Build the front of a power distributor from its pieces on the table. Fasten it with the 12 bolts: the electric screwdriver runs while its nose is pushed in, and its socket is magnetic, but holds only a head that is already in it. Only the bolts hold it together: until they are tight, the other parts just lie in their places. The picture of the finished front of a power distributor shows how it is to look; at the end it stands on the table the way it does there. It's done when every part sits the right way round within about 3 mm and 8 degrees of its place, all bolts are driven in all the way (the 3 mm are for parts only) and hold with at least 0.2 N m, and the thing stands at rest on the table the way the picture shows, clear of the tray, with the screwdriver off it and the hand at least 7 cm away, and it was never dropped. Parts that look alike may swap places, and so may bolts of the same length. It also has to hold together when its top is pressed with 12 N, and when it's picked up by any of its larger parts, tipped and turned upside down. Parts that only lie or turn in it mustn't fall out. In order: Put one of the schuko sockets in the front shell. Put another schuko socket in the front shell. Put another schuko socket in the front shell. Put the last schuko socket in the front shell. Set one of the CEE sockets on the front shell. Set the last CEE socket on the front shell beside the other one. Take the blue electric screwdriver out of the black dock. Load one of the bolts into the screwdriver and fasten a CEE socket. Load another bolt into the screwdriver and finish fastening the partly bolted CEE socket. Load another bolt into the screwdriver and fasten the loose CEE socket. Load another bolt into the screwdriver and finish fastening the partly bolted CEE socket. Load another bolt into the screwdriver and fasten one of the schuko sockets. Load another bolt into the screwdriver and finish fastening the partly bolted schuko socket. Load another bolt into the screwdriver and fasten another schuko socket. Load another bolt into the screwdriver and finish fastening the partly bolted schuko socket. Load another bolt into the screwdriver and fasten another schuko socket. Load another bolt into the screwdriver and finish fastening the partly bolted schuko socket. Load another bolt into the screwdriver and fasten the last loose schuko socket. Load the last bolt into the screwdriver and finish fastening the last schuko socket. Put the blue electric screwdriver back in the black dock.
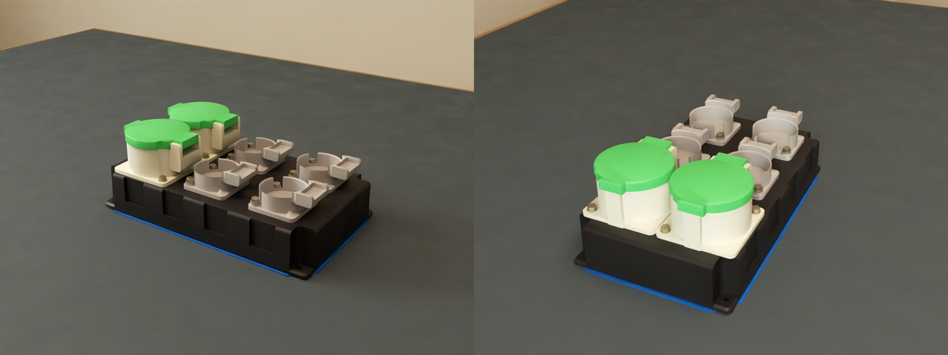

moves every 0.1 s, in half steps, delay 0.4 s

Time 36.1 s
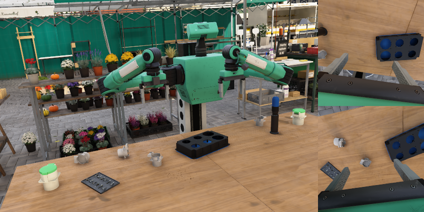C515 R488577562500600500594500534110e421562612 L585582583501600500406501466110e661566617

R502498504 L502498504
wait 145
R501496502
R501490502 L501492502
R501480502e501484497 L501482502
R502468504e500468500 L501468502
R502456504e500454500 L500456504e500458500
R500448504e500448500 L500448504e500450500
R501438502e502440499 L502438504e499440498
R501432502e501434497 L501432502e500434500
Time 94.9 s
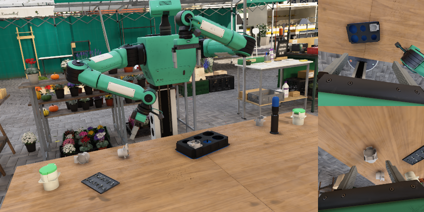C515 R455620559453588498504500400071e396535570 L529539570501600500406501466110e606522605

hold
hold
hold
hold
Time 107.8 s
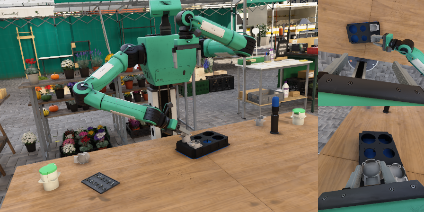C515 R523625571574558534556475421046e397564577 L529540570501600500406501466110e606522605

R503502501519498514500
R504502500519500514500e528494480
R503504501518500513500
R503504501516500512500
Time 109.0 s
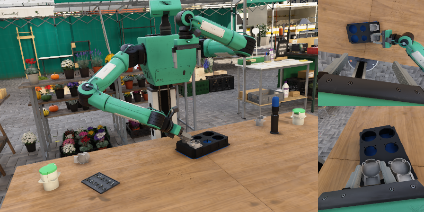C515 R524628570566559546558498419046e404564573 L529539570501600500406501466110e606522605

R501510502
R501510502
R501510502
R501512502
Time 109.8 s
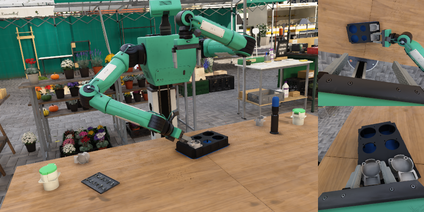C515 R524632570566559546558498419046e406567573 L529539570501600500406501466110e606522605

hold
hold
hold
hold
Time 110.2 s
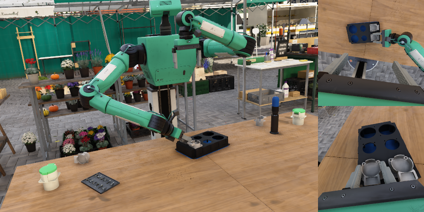C515 R524632570566559546558499419046e406567573 L529540570501600500406501466110e606522605

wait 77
R501500502498500501514
R501500502498500501507
hold
hold
R496492500 L507502508500498500461e509498504
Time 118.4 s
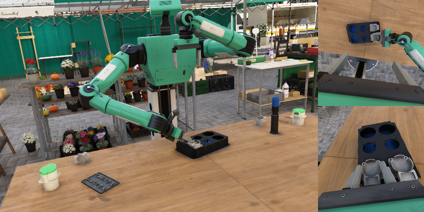C515 R524632570566559546558499419046e406567573 L529540570501600500406501466110e606522605

R484484493 L519510514500496500500e528488514
R472474483 L539520524500490500500e554476527
R467466477497498504500 L557532537500484500500e578462546
R461456467491498509500 L570540548498478501500e591450562
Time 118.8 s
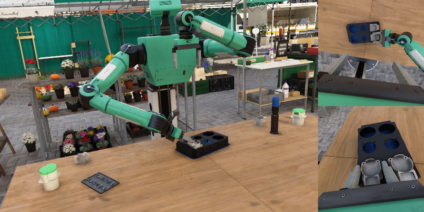C515 R524632570566560546558498419053e406566573 L529540570501600500406501466110e606522605

R452448454482496517500 L577548553500472500500e591464566
R444438440472492524500 L579544552500470500500
R442438432467490532500 L577548553501470502500
R441440430464490538500 L578550550501468502500
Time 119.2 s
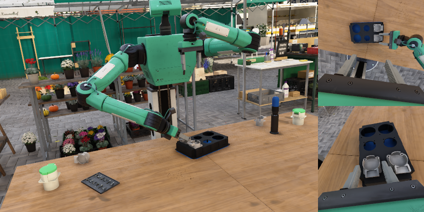C515 R519628566565560546558498419053e402563574 L536544574501600500408501460071e616517611

R439436426463488541500 L578548550500464500500
R437434427464486543500 L577548553500464500500e566524573
R435432428464486543500 L577548553502464499500
R438432429466488542500 L576548551502462499500
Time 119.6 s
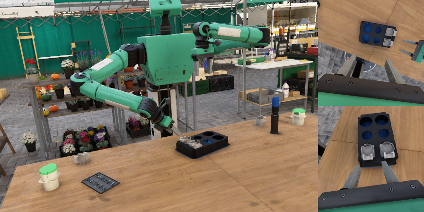C515 R508616554552577536563494422053e397549572 L552554585500600500419500442071e634515624

R440436433471488539500 L576550551500460500500
R450440439476490531500 L578550550500460500500
R460452453485492522500 L579550552500462500500
R476468472492496514500 L576548551500462500500
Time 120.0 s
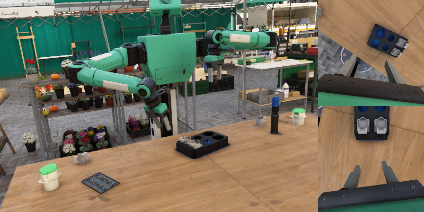C515 R495603539525595517571494430053e398535569 L568564595500600500436500423071e648520640

L576548551499460498500
R497496499 L575548550502460499500
L578548550502460499500
L578546550500462500500
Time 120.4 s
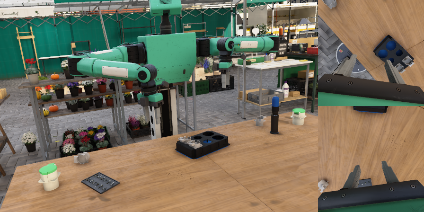C515 R484591526503600501576499435053e400526567 L584575605500600500461500408071e659527659

L576546551499462498500
L576548551499464498500
L575548550500466500500
L575548550500466500500
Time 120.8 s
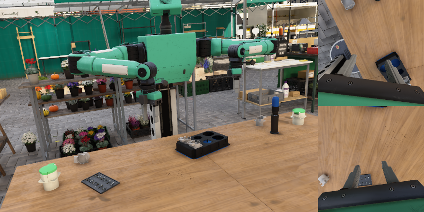C515 R483590524500600500577500436053e400525567 L600586616500600501489501401071e665531681

L576548551500466500500
L576550551500468500500
L576550551500472500500
L573550549499474498500e486496561
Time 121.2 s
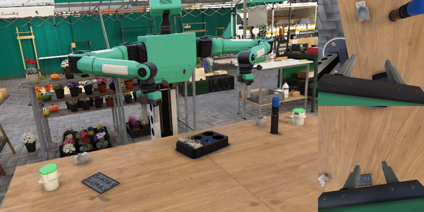C515 R483590524500600500577500436053e400525567 L616596626500600500515500401071e666532704

Re504498498 L568550545499478498500
L553550534500482500500
L527546519
L507536508
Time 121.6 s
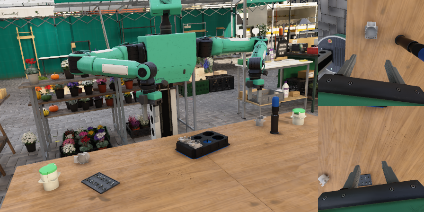C515 R483590524500600500577500436053e400525567 L632607636499600500537501407071e664529721

L498516501
hold
hold
hold
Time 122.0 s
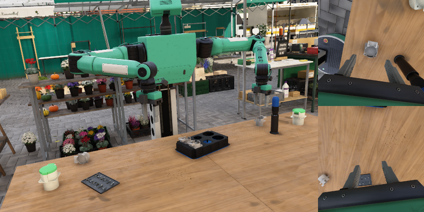C515 R483589525500600500577500436053e400525567 L643617643499600500548501412071e662528728

hold
hold
hold
hold
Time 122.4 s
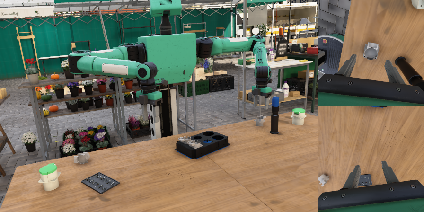C515 R483590524500600500577500436053e400525567 L643620643500600500548500412071e662529727

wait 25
L497508499
L495522498
L491542496501500497500
L490558494
L491562496
L496556500
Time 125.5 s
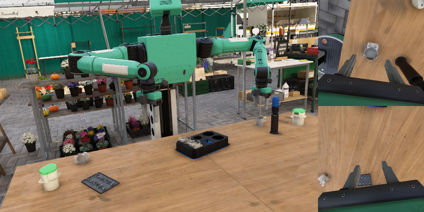C515 R483590524500600500577500436053e400525567 L643621643500600500548500412071e662529727

L497542504
L499530503
L500514500
L500504500
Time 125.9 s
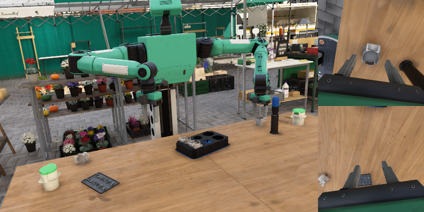C515 R483590524500600500577500436053e400525567 L641633642501600501548500412071e664533721

hold
hold
hold
hold
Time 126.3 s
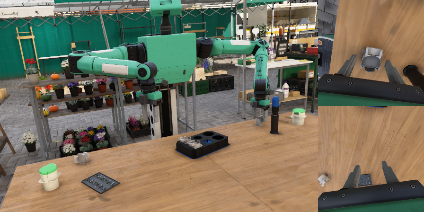C515 R483590524500600500577500436053e400525567 L642639642501600501548500412071e664535718

hold
L498498501500502500460
L498498501500502500460
L498498501500500500460
L499498503500500500490
L499498503500500500490
L498498501500500500490
hold
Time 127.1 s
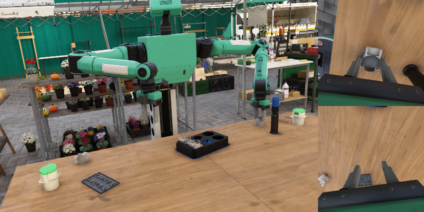C515 R483590524500600500577500436053e400525567 L641639642501600501547500412046e664535718

L498498501
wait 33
L498484501
L498468501
L498452501
L494446497500504500500
L471450480499520498500
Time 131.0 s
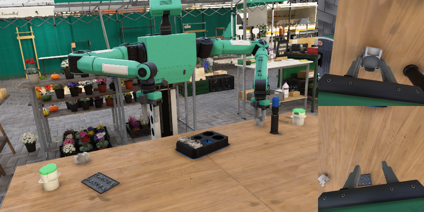C515 R483590524500600500577500436053e400525567 L641638642500600501548500412046e664535718

L445460458498538496500
L426474440498554496500e513520429
L418484434496564497500
L418488434495572496500
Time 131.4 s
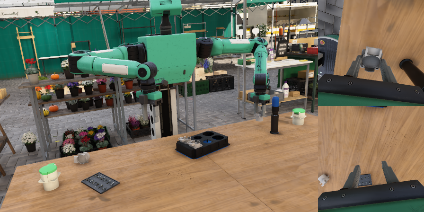C515 R483589525500600500577500436053e400525567 L641629641501600500545500411046e664533721

L417490436497574495500
L420488439497574495500e498522398
L424488441496574493500
L428490444498576492500
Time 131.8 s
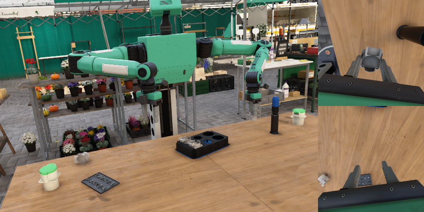C515 R483590524500600500577500436053e400525567 L626624629503600498506498400046e665536709

L429492446500576491500
L432492446500574491500e480508401
L430490447498574492500
L430490447500574491500
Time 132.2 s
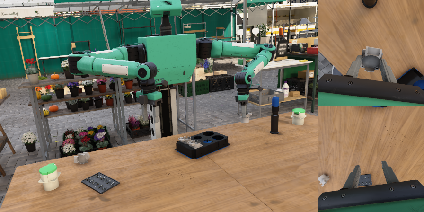C515 R483590524500600500577500436053e400526567 L610622616505600493454497411046e665541690

L430490447500574488500
L429488446500574488500e459492401
L431488445500574488500
L431488445501574486500
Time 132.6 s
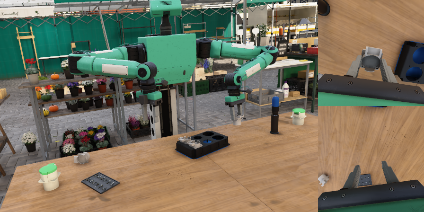C515 R483590524500600500577500436053e400525567 L596621604507599490414501448046e661543670

L429492446501574486500
L424490441501574486500e437482407
L421488441503574485500
L419488437503572485500
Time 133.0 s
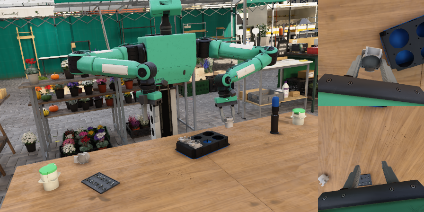C515 R483590524500600500577500436053e400525567 L581619592509599486400510500046e653542650

L417490436504566486500
L422500442502556487500e420488430
L431512449501546490500
L457524467501530493500
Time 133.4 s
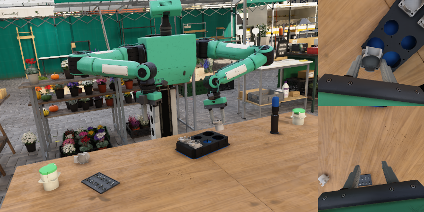C515 R483590524500600500577500436053e400526567 L565618579512598483416519551046e641539631

L483534486
L500524500
hold
hold
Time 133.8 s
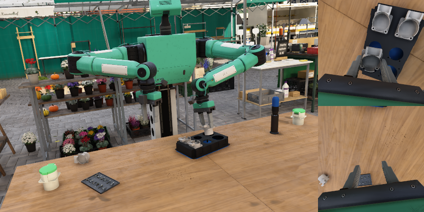C515 R482590524500600500577500436053e400525567 L549619567514597480443524579046e624537616

hold
hold
hold
hold
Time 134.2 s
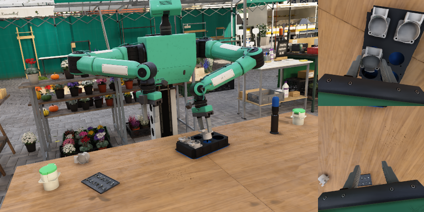C515 R483590524500600500577500436053e400525567 L549623566514597480445525580046e621540614

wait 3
L501502502
L501506502
L499510503501502502500
L498510501
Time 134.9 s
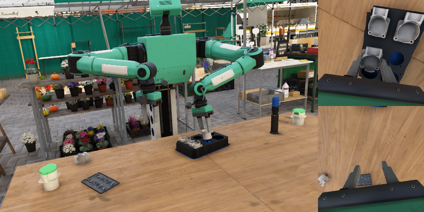C515 R483590524500600500577500436053e400525567 L549623566514597480445524580046e621540614

L500510500
L501508502
L500508504
L498504505
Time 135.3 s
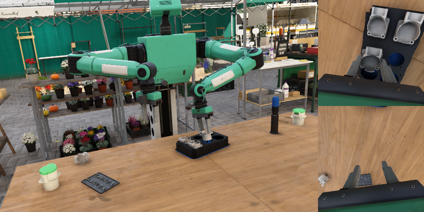C515 R483590524500600500577500436053e400525567 L548625566513597480445524580046e621541614

L496500509
L498498508504500503500
L499500503511500508500
L501502502518500513500
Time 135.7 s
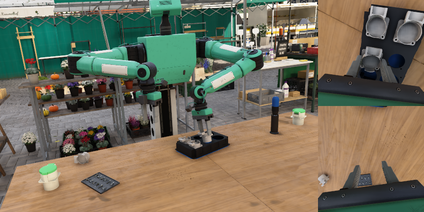C515 R483590524500600500577500436053e400525567 L548627566513597480445524580046e621542614

L501502502519500514500
L501502502518500515500
L500502500517500514500
L500502500515500510500e498506501
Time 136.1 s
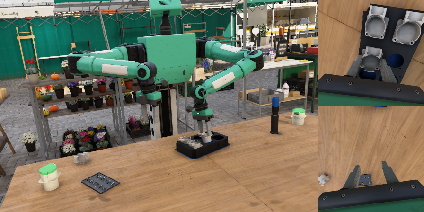C515 R483590524500600500577500436053e400525567 L548627566510598485445518581046e621543615

L500506500510500506500
L501508502
L501510502501500502500
L501510502
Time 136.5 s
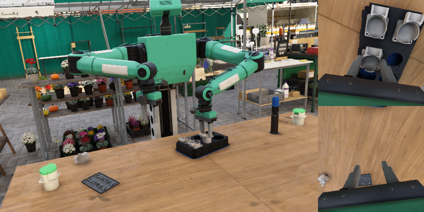C515 R483590524500600500577500436053e400525567 L549628565501600497444503583046e622545616

L501512502
L501510502
L501510502
L501510502
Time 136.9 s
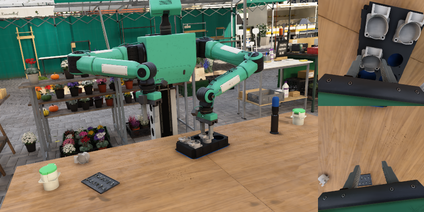C515 R482590524500600500577500436053e400525567 L549630565500600500444500583046e622546616

L501510502
L501510502
L499510503
L499510503
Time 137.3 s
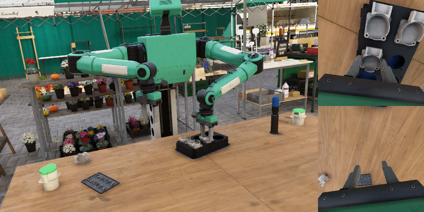C515 R483590524500600500577500436053e400525567 L549633565500600500444499583046e621547616

L499512503
hold
L501500502
hold
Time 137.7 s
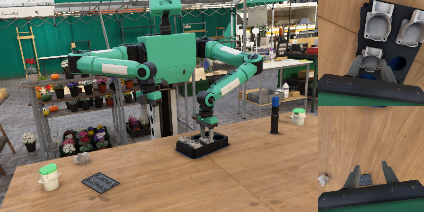C515 R483589524500600500577500436053e400525567 L549634565500600500444500583046e621548616

hold
hold
hold
hold
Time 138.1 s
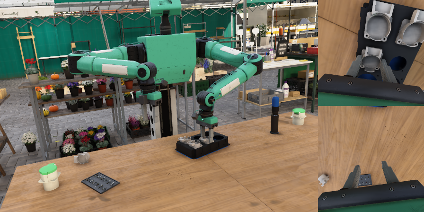C515 R483590524500600500577500436053e400525567 L549634565500600500444500583046e621549616

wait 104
L499500503500500500515
L499500503500500500507
hold
hold
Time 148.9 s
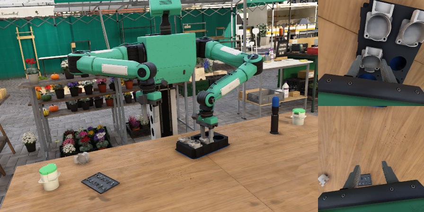C515 R483590524500600500577500436053e400525567 L549634565500600500444500583046e621549616

R496498505500504500515 L502492504
R481504511498510501500 L501476502
R460510518498522501500 L501460502501498502500
R435518527497538499500 L500448504500494504500
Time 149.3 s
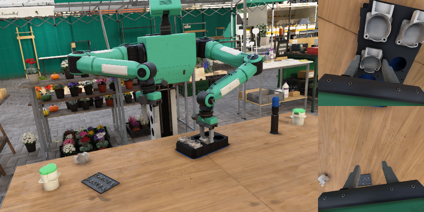C515 R483590524500600500577500436053e400525567 L549635565500600500444500583053e621549616

R417522532495554498500 L499436507501486511518
R410524536495564498500 L494424515505466525500
R410524536495570498500 L494420522510450538500e555492541
R416526535495572498500e437506560 L495422523516442541500
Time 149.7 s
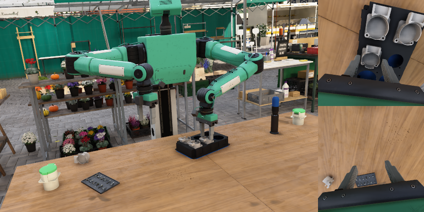C515 R477591526500600499569500428068e396525569 L549629565499600501443499582053e622547616

R420524533495572498500 L492426523521442543500e550510550
R420524533494572497500e447502561 L490430524524444544500
R420528533495572496500 L493438524529446544500
R423520531494572494500 L494428522532446542500
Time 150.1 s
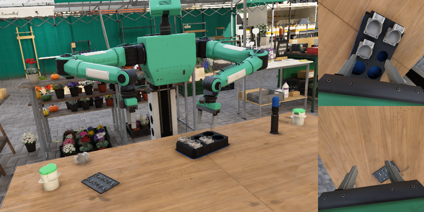C515 R458597533500600495529495404068e381528581 L548614568479598502425483564071e630544622

R423526531494572494500 L493434524538450540500
R425522530493572495500 L495428523541454541500
R424522528494574494500 L495424523544456542500
R423522531493572492500e465502569 L496420525547460540500
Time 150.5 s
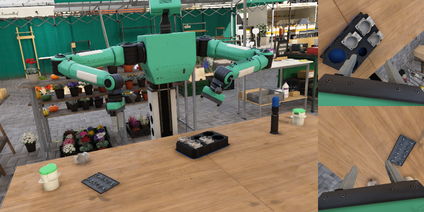C515 R441603539499600492477492403068e369528595 L546600572450586505417450525071e640545633

R420522533493572492500 L497422524544468535500e522508531
R416524535492572490500 L498434522533478527500
R414522534494572489500e475492575 L499452514522486520500
R410526536494570489500 L500478509e503502505
